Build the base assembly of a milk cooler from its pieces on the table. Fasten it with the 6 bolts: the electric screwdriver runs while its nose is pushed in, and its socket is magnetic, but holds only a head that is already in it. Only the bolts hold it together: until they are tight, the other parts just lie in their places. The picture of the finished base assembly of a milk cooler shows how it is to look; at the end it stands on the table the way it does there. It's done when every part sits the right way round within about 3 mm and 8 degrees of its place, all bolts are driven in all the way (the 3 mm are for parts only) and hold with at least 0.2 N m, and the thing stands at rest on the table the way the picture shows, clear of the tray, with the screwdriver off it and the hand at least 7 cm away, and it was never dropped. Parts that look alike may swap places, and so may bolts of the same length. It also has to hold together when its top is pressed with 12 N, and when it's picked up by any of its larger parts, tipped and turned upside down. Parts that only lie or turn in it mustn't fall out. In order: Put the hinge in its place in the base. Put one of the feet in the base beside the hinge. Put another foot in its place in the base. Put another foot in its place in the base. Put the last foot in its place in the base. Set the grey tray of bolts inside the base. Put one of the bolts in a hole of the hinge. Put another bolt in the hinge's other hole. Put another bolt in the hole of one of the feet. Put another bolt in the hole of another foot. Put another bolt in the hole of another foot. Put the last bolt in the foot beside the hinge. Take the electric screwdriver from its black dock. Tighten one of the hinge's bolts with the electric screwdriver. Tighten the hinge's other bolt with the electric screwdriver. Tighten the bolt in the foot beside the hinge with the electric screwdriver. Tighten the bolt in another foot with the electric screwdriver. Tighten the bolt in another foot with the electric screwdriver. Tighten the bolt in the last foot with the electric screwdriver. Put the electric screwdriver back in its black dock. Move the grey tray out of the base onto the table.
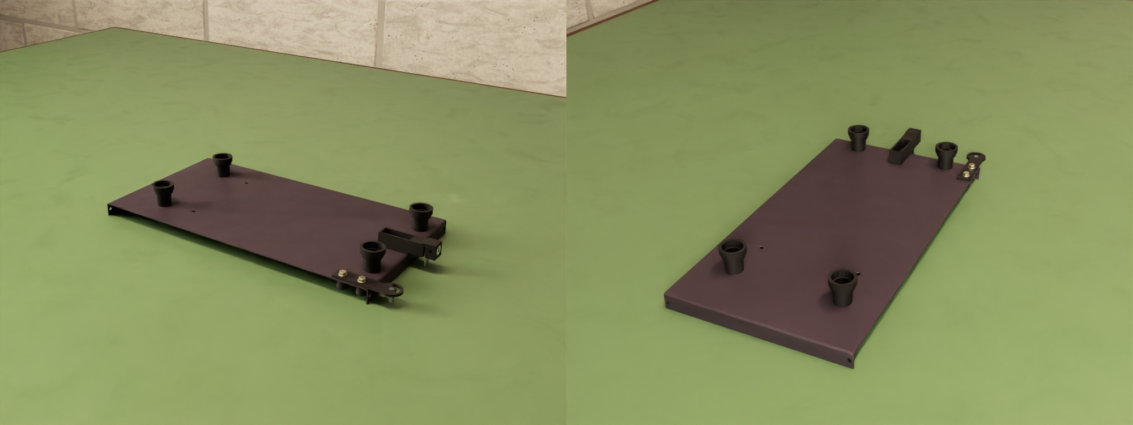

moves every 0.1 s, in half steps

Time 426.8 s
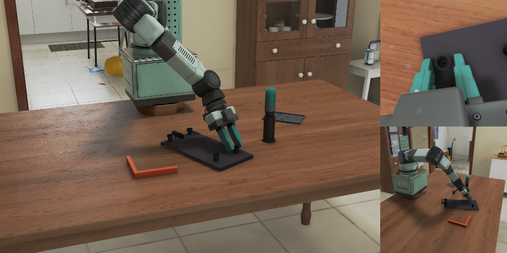C520 R534664639539580455423501436030e453559668

R501462506502510501500
R500462513503522503500
R500468518506532505500
R500472528509536505500
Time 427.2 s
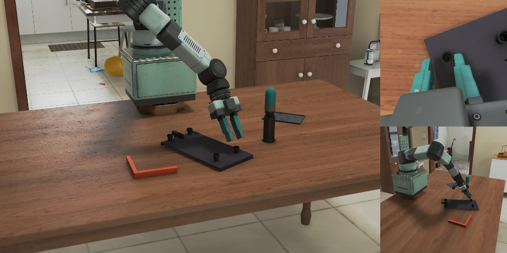C520 R534656642529583452413501451030e456552670

R499474536507536504500
R500480541507538504500e532484506
R503482544509538505500
R506484549509538505500
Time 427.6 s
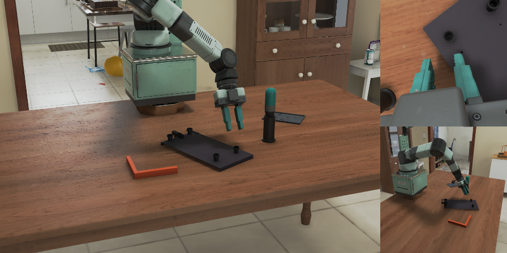C520 R534651651513586451403502477030e464548671

R506486549509536502535e537496505
R508488553509536502500
R510490560509538502500
R511492559507536501500
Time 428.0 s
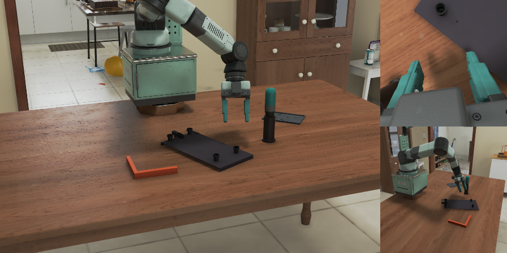C520 R536649663499589455400501505065e473547672

R514494561508536499500e539510504
R516496562510538500500
R517498564510538498500
R520500563508536496500
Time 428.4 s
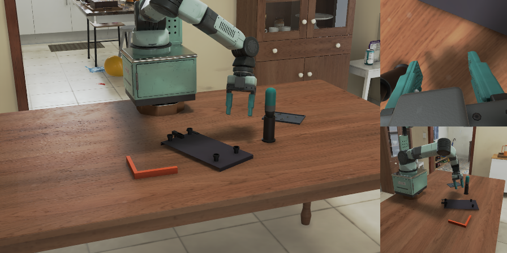C520 R540648677489592463405502532065e481549674

R526500566510536498500e543520507
R527502564508536499500
R532502565508538496500
R534502562507538495500
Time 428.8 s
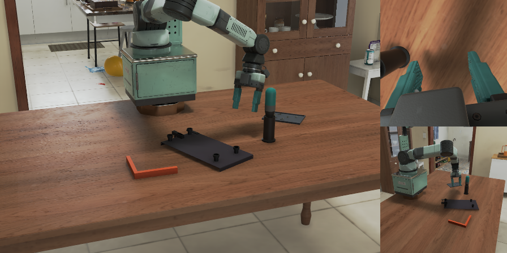C520 R546648690482595473418501557065e491552676

R537504559507536495500
R541504557508536494500e538524511
R541502554508536494500
R542504553507536495500
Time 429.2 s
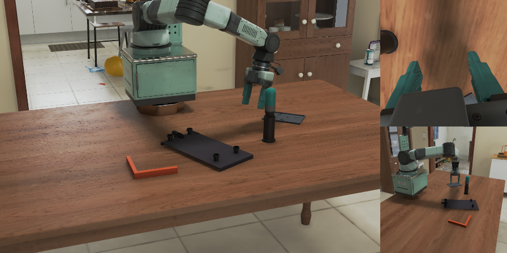C520 R555649702480596483436501577065e500557678

R544504550505536494500
R548508548505538491500e536524517
R550510544505536491500
R551512542504536493500
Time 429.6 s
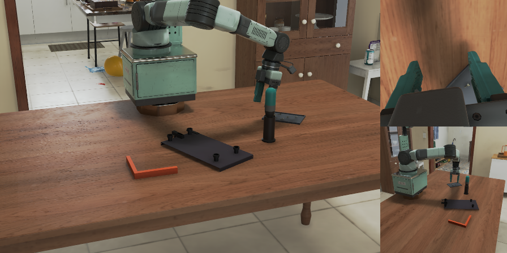C520 R565651712482598492460500592065e508561682

R551512539504538493500
R552512535502538491500
R550512534503536490500e527522517
R547514531500536490500
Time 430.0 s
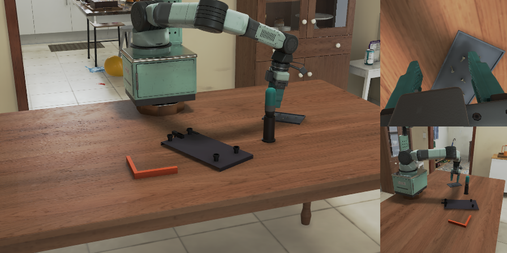C520 R576653720487599498487500599065e515565687

R545518530500538490500
R542522527500538490500
R539524522500536490500
R536524519499536492500
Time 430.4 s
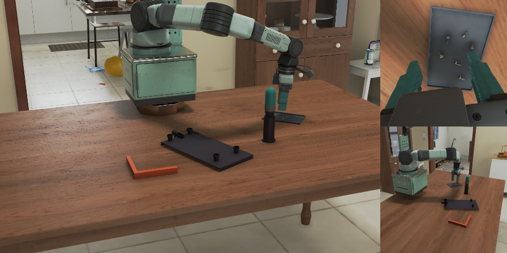C520 R585658725493600501515500599065e520569691

R533528517498536490500
R527530512498536490500e511522509
R518530507498532493500
R507534504498520496500
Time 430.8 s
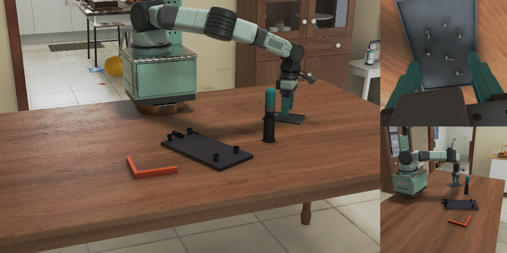C520 R590664728499600501539500592065e523573693

R503534500498510496500
R501520498
hold
hold
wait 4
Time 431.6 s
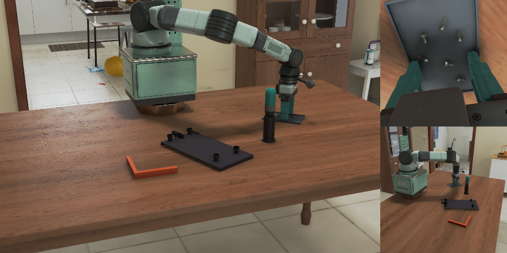C520 R590668727500600500541500591065e524575694

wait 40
R499504502
R499506502
R499506502
hold
